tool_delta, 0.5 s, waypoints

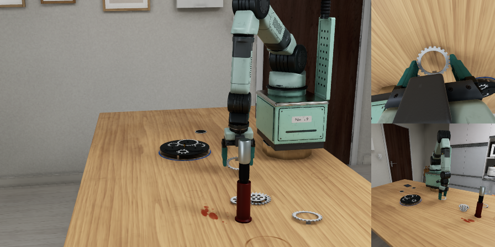R 176 542 1479, 0 99 12, -100 0 -4, 83. Camera 594, 0 26 97, 100 2 0

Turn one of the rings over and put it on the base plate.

R493516495515474562497
